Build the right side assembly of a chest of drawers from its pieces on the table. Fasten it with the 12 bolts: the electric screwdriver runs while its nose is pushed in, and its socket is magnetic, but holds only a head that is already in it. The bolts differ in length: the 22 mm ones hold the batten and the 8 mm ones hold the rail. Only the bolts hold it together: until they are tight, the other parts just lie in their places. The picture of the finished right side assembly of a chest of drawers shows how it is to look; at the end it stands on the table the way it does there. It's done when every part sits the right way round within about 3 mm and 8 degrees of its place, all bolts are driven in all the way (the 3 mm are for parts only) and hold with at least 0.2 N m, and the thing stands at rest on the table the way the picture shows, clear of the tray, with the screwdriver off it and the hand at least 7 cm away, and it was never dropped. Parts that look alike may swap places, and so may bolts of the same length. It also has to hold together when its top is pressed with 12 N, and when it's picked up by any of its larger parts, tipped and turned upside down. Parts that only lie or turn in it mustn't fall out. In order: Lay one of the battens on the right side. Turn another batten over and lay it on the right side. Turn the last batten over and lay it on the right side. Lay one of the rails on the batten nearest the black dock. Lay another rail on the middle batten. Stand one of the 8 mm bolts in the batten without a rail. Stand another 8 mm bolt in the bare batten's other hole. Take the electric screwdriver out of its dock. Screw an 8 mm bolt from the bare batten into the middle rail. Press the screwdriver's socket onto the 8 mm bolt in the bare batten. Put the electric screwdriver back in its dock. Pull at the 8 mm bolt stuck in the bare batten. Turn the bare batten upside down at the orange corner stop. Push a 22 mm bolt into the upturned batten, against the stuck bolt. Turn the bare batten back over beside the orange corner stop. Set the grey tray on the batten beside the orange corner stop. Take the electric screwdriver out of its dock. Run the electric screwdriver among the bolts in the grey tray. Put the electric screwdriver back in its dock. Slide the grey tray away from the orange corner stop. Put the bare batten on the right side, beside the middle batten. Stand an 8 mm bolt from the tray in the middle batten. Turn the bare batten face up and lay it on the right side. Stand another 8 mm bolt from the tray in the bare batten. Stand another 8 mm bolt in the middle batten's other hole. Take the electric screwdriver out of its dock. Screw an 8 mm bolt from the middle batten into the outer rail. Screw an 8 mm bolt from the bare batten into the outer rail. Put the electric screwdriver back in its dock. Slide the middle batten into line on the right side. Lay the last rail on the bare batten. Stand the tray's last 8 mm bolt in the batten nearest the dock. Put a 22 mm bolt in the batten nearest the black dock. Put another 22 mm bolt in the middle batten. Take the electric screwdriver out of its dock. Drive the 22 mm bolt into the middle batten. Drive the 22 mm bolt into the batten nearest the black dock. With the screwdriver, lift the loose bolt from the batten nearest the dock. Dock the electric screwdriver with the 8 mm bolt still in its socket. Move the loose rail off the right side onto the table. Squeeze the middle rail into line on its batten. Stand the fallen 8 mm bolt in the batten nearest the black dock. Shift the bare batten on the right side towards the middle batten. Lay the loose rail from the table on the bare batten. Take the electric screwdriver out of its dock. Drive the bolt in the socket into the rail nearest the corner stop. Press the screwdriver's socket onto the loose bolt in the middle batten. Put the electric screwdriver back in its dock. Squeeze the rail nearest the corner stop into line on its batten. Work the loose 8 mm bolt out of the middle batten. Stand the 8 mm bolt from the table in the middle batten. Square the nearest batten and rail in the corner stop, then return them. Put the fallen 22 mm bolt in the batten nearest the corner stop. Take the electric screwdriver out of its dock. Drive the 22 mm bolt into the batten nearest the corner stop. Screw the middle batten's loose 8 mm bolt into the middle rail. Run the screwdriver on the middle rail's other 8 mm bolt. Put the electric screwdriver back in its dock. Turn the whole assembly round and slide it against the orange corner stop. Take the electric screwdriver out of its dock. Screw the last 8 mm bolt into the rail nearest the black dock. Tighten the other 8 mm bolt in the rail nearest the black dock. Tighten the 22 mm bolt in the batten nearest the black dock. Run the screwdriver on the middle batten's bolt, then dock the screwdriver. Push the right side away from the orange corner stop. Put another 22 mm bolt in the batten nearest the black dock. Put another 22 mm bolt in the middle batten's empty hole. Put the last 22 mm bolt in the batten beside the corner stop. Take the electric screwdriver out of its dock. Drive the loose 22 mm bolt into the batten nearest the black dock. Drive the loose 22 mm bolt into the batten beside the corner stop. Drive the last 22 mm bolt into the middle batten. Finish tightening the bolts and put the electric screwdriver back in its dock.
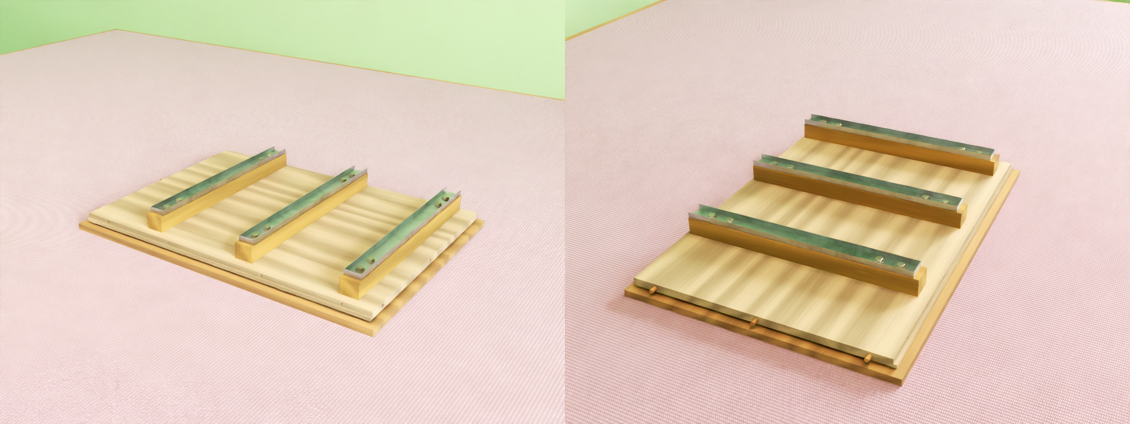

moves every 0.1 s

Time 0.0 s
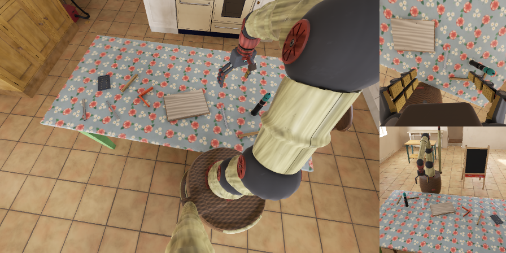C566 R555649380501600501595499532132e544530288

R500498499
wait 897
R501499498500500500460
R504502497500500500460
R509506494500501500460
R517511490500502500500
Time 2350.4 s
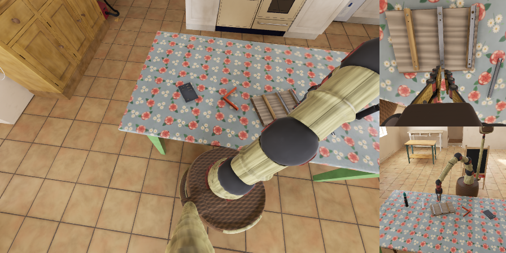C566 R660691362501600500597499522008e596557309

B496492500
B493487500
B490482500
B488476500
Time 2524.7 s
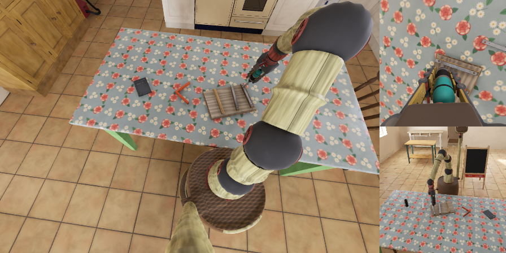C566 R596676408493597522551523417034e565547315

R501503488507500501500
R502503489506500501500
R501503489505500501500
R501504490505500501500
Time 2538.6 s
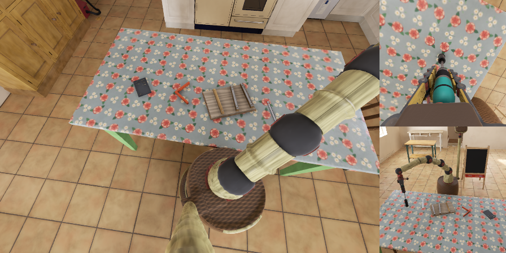C566 R692648376499600498523498403034e609567315

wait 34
R499499499
R500501499
R500505499
R500509499
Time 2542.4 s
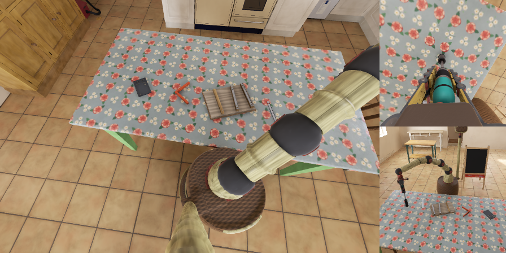C566 R692650377499600498523498403034e609567315

R499516499
R499521499
R499525498
R499526499
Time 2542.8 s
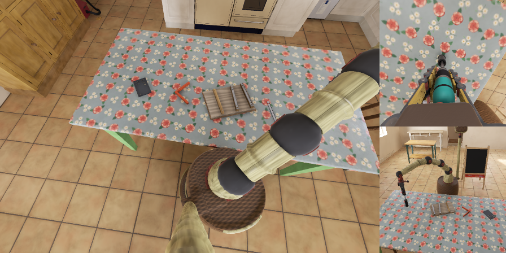C566 R692660377499600498523498403034e610570316

R499525498
R499522498
R500518498
R499515499
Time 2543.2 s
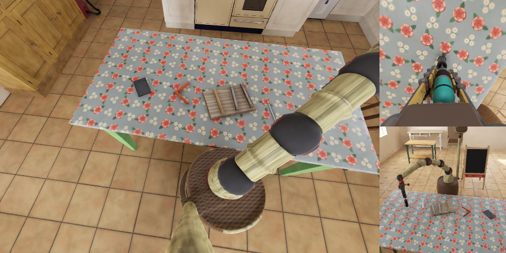C566 R692671377499600498523498403034e612573317

R499513499
R499511499
R499508498
R499507498
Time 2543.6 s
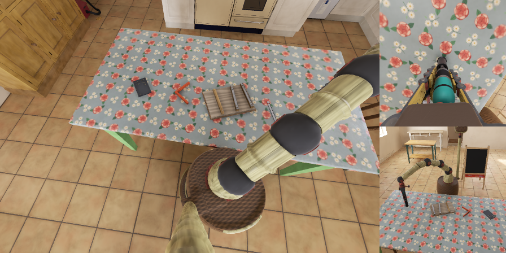C566 R692676377499600498523498403034e613575318

R499505499
R499504499
R499502499
R499501499
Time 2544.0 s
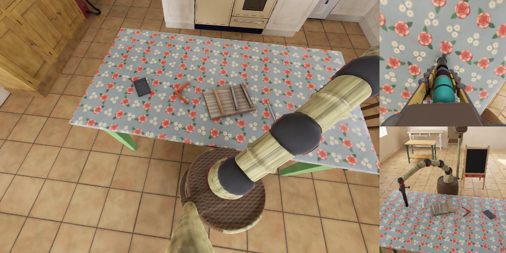C566 R692680377499600498523498403034e613576318

hold
R498499498
hold
hold
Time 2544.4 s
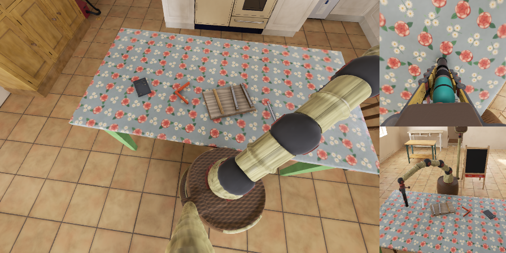C566 R692680377499600498523498403034e613576318

hold
hold
hold
R498499498500500501518
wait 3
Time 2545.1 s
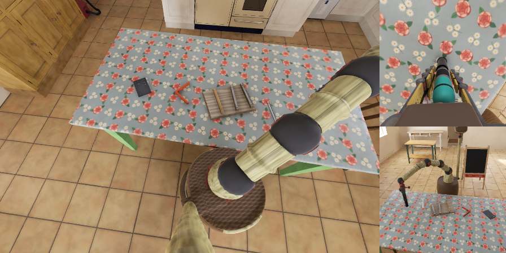C566 R692680377499600498523498403046e613576318

hold
R500499499
R500496499
R500491498
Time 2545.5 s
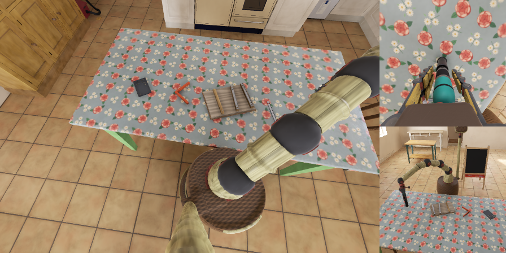C566 R692680377498600498523498403052e613577318

R499483498
R499476498
R499467499
R499459499
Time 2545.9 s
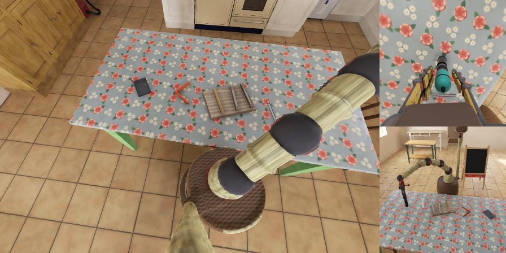C566 R692669377499600498523498403052e612573317

R499455499
R500456499
R500459500
R500466499
